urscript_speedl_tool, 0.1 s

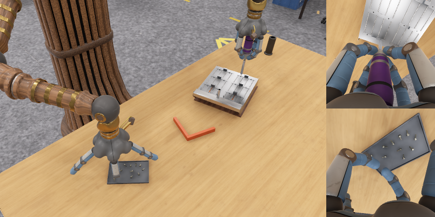R -166 836 600, 0 100 0, 22 0 -98, 12, tips 0 -16 162, 143 0 160, 0 16 163, -145 0 158. L 383 689 1121, 0 100 -4, -82 -2 -57, 22, tips 0 21 177, 22 0 178, 0 -20 177, -19 0 178. Base. Camera 1630, 0 68 74, 100 0 0

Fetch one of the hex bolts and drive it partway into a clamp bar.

speedl(in_tool([0.000, 0.000, 0.000, 0.00, 0.00, 0.00]), a=5) # right
rq_move(239) # right
set_thumb([0.000, 0.000, 0.000]) # right
set_index([0.000, 0.000, 0.000]) # right
set_middle([0.000, 0.000, 0.000]) # right
set_ring([0.000, 0.000, 0.000]) # right
speedl(in_tool([-0.002, -0.006, 0.009, 0.00, 0.00, 0.00]), a=5) # left
rq_move(246) # left
set_thumb([0.000, 0.000, 0.000]) # left
set_index([0.000, 0.000, 0.000]) # left
set_middle([0.000, 0.000, 0.000]) # left
set_ring([0.000, 0.000, 0.000]) # left
set_base([0.000, 0.000, 0.00])
